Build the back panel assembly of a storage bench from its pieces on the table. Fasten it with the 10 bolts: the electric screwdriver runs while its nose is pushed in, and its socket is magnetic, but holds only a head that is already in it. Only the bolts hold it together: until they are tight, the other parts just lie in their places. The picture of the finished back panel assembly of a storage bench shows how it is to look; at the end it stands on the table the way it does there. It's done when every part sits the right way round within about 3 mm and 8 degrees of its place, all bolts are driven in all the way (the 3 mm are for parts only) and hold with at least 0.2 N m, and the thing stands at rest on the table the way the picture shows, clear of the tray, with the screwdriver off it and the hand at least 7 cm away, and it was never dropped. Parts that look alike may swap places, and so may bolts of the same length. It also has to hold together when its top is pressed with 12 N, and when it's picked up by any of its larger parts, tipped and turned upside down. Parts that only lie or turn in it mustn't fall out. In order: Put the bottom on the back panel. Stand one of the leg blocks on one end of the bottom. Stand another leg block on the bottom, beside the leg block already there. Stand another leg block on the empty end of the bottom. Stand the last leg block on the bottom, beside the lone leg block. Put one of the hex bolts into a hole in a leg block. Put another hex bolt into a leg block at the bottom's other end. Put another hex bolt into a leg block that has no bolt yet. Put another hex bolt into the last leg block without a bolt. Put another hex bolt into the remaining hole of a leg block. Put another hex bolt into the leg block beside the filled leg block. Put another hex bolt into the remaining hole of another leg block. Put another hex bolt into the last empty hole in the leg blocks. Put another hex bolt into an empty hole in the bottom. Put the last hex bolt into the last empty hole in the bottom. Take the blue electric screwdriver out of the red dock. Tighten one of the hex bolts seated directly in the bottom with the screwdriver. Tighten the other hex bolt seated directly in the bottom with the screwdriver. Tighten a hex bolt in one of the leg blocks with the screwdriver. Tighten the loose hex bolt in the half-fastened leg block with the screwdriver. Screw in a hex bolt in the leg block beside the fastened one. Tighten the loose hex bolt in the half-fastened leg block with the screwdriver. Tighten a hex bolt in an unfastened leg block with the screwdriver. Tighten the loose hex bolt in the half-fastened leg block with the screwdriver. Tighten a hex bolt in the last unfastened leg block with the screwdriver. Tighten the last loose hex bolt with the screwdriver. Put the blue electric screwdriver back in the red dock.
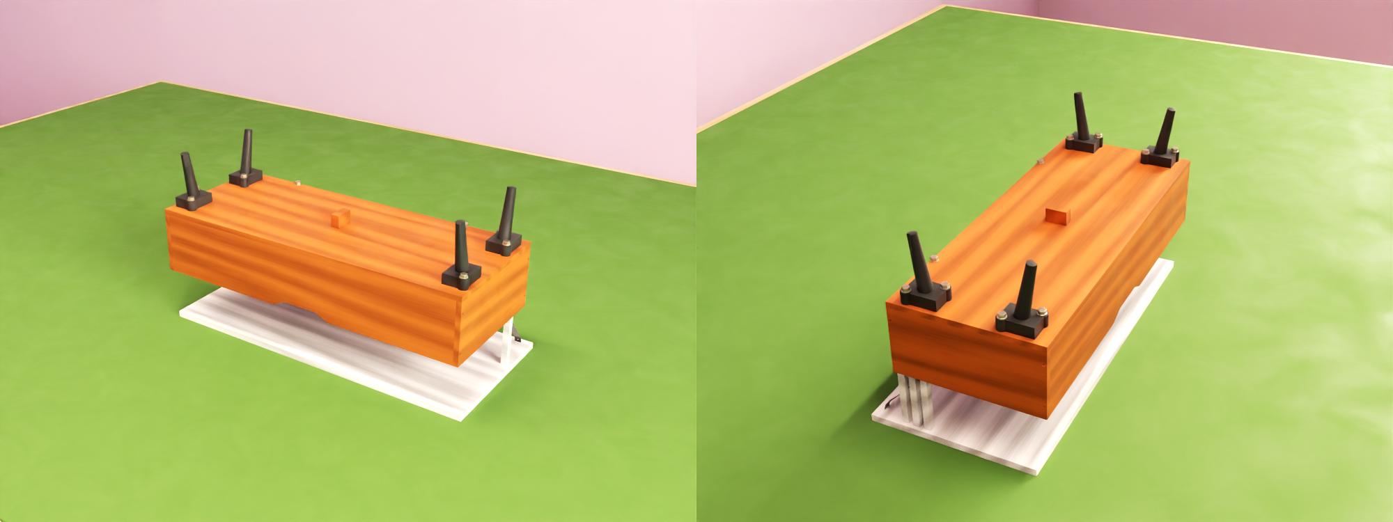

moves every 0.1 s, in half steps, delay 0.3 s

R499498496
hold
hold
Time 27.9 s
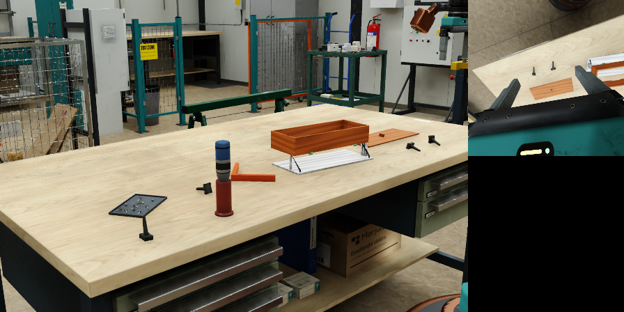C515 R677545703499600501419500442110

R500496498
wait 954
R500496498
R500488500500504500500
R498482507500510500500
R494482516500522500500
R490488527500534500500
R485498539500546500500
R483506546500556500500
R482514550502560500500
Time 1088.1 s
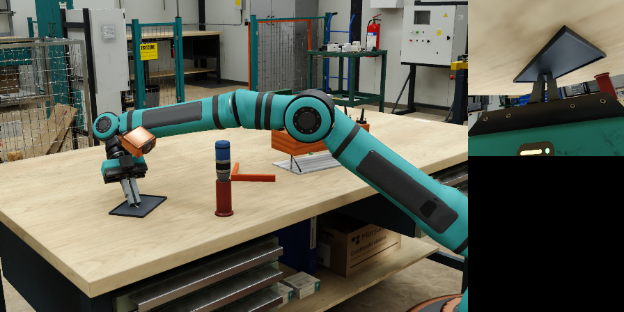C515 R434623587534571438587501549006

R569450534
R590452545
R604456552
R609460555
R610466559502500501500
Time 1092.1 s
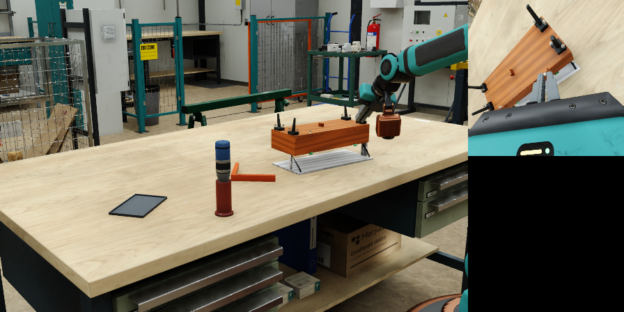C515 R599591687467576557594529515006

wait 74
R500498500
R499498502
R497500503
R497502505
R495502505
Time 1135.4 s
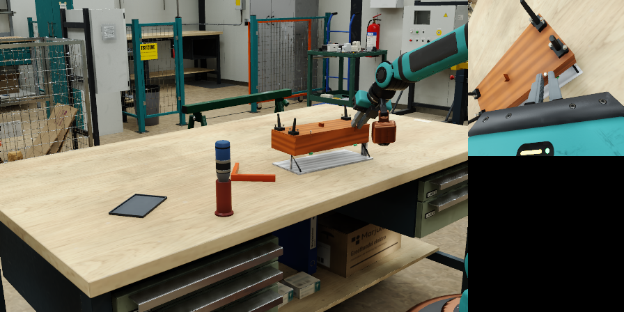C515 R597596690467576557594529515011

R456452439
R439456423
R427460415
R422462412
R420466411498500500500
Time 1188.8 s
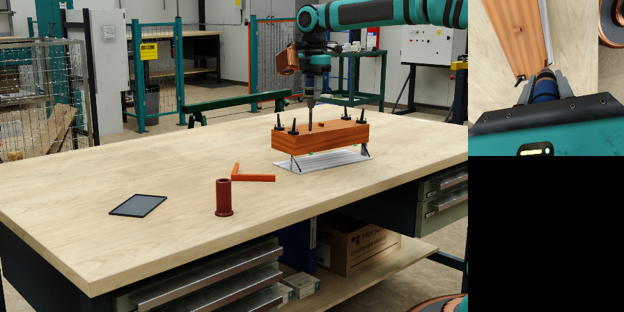C515 R558570668498600499558500418037

hold
hold
hold
R502502500
hold
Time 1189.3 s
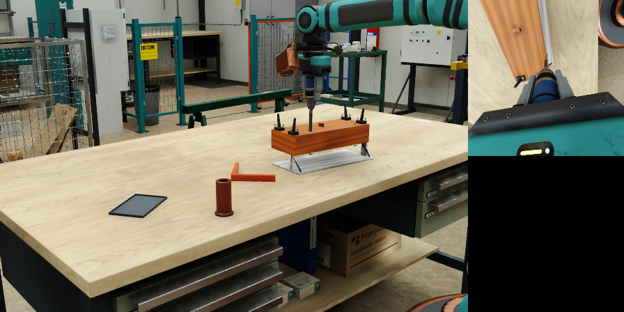C515 R558570668498600499558500418037

hold
hold
hold
hold
hold
hold
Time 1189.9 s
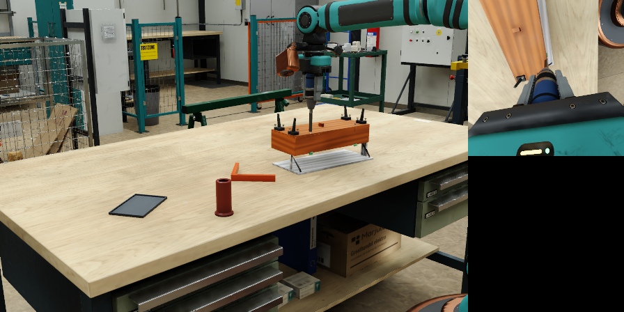C515 R558570668498600499558500418037

hold
hold
hold
hold
hold
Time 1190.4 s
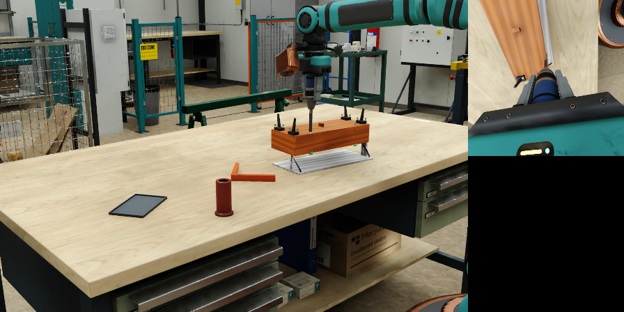C515 R558570668498600499558500418037

hold
hold
R502504500
hold
R502506500
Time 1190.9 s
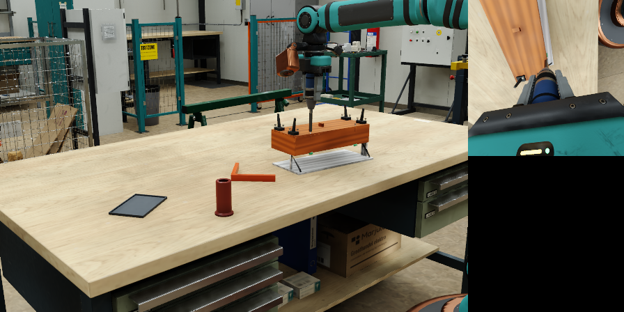C515 R558570668498600499558500418037

hold
R502506500
hold
hold
R502504500
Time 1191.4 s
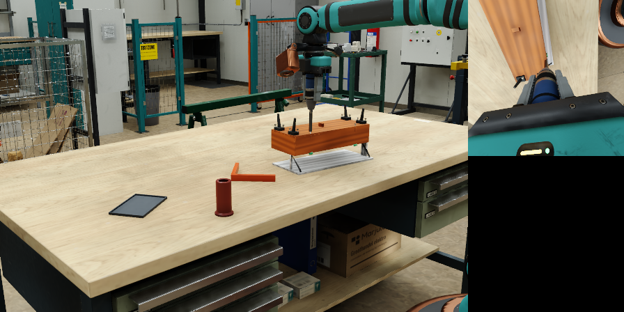C515 R558571668498600498558500418037

hold
hold
R502504500
hold
hold
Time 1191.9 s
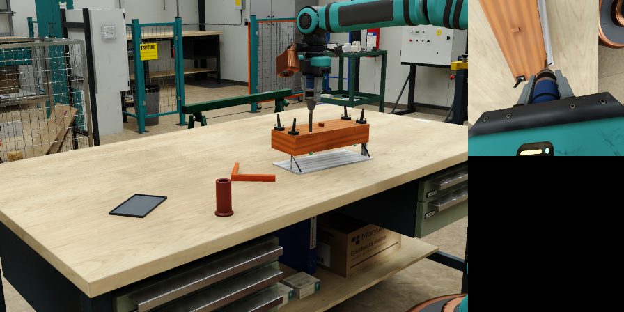C515 R558571668498600499558500418037

R502504500
hold
R502506500
hold
hold
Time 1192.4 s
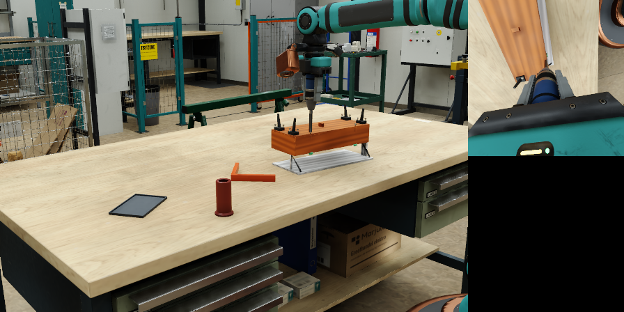C515 R558571668498600499558500418037

hold
hold
hold
R502504500
hold
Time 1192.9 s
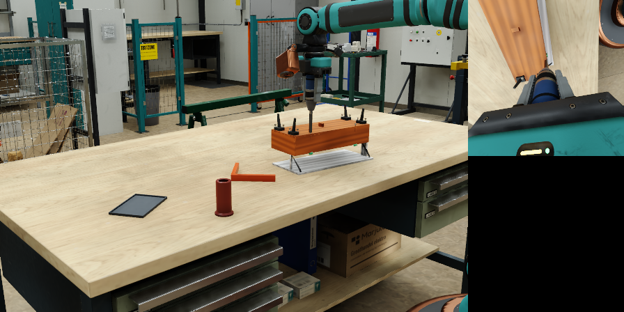C515 R558571668498600499558500418037

R502506500
hold
hold
hold
hold
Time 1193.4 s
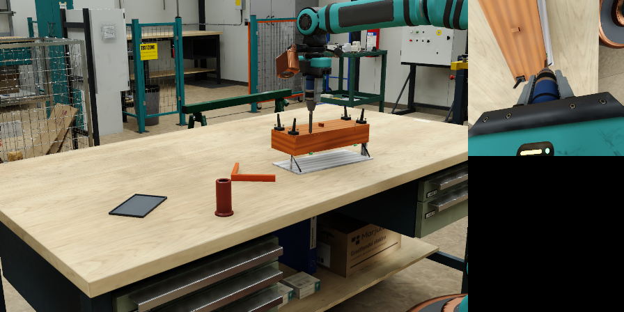C515 R558572668498600499558500418037

hold
hold
hold
R502504500
hold
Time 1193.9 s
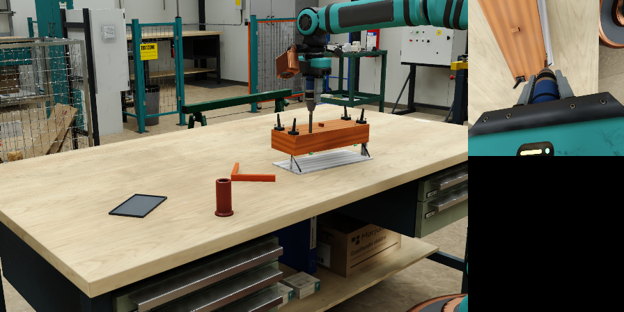C515 R558572668498600499558500418037

R502506500
hold
hold
hold
hold
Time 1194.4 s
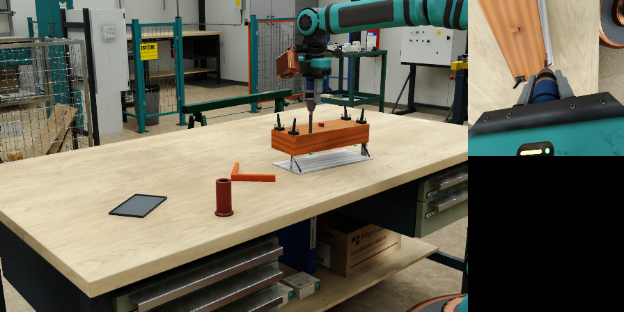C515 R558572668498600499558500418037

hold
hold
R502504500
hold
hold
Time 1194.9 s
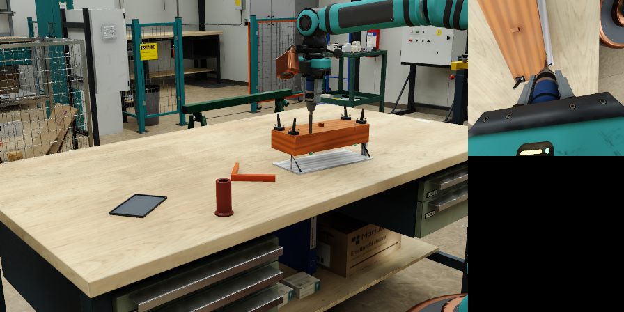C515 R558572668498600499558500418037

R502504500
hold
R502504501
hold
hold
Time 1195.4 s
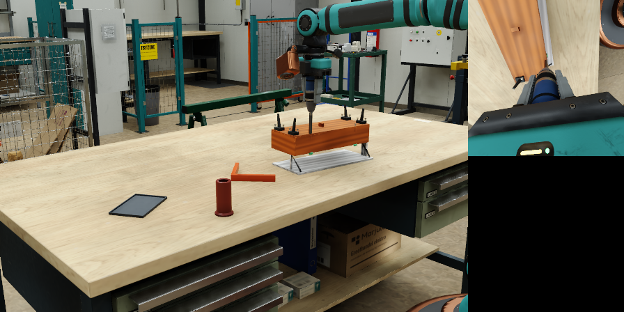C515 R558572668498600499558500419037

R502504500
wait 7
R502500501
R507496502499500504500
R515496509495500512500
R524498514490500519500
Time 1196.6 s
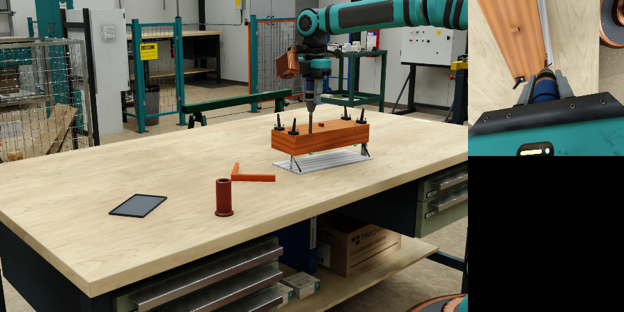C515 R558572668498600498558500419037

R530500519485500522500
R532502521486500524500
R532502521486500524500
R532502519486502524500
R527504518486500524500
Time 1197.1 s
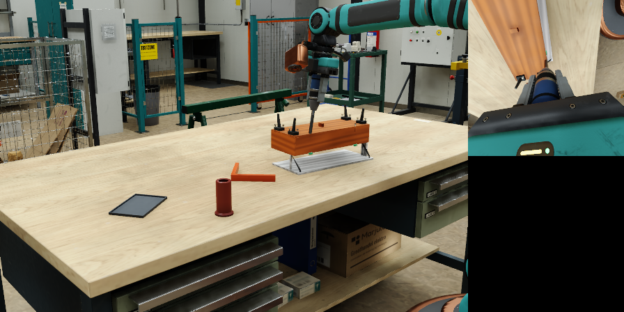C515 R562572671482598487558500419037

R522502515487500522500
R517494510491500515500
R512484505496502507500
R506476500
R502476500
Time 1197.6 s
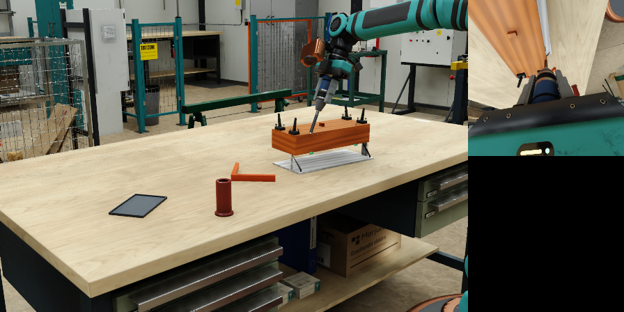C515 R567573675465591476558501419037

hold
hold
hold
hold
hold
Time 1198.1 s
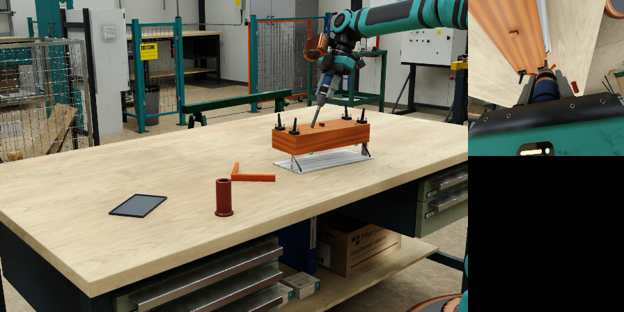C515 R568570675464590476557501418037

hold
hold
hold
hold
hold
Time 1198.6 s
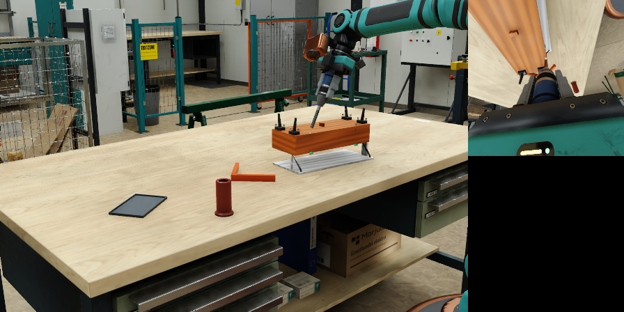C515 R568570675464590476557501418037

hold
hold
hold
hold
hold
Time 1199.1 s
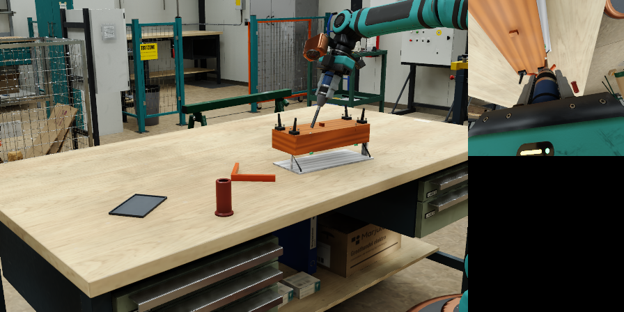C515 R567570675464590476557501418037

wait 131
R504490499
R504482501
R516470506502500500500
R531460517503500497500
R555456531510498489500
R580460548515498478500
R597468556523498467500
R604478558527500460500
